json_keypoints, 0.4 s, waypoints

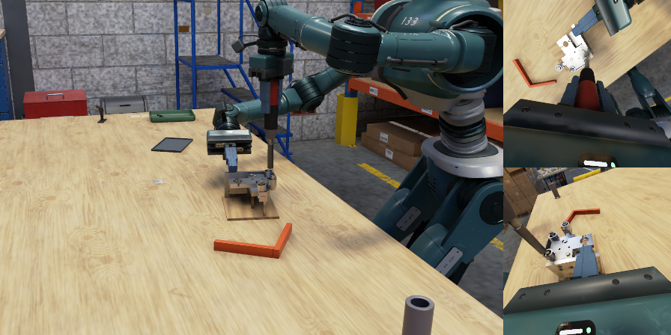R 527 70 844, -6 93 -37, 100 6 0, 0. L 440 91 995, -1 -1 -100, -68 -73 1, 31. Base. Camera 585 1378 1267, -7 -95 -31, -100 7 1
{"right": {"points": [534.1, -41.2, 888.4, 517.4, 69.6, 844.3, 537.4, 70.8, 844.3]}, "left": {"points": [441.0, 91.8, 1114.5, 422.9, 72.3, 994.8, 457.6, 109.8, 994.3]}, "base": [0.0, 0.0, 0.000]}

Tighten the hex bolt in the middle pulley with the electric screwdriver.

{"right": {"points": [533.8, -41.4, 884.7, 517.0, 68.9, 839.4, 537.0, 70.0, 839.3]}, "left": {"points": [441.1, 92.8, 1121.7, 433.6, 84.5, 1001.8, 447.3, 99.4, 1001.6]}, "base": [0.1, 0.0, 0.000]}
